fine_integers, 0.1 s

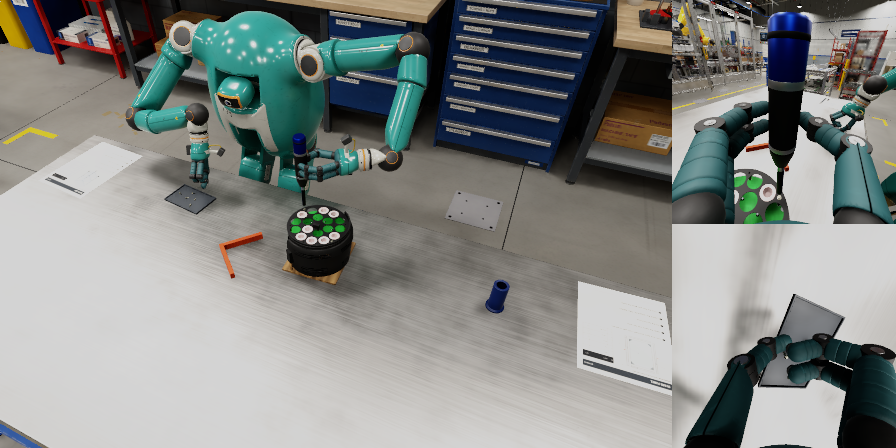R 327 -59 39, 31 10 -94, 90 30 33, 0, tips 0 0 145, 12 11 108, -12 11 109. L 392 367 280, 50 -87 -1, -87 -50 0, 28, tips 0 23 145, 12 -22 146, -12 -22 146. Base. Camera 1305 875 1007, -68 -31 -67, -41 91 -1
32681,-5871,3854,17078,23701,3998,0,0,14,14522,1151,1098,10822,-1152,1067,10858,39195,36690,28014,15894,-9180,15772,2838,0,2302,14499,1152,-2243,14551,-1151,-2249,14580,0,0,0

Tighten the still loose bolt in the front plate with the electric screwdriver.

32639,-5865,3838,17081,23704,3996,0,0,42,14507,1152,1158,10857,-1151,1052,10892,39203,36700,27979,15907,-9177,15766,1336,0,-85,13507,1152,-468,13934,-1152,-322,13925,-1,22,0
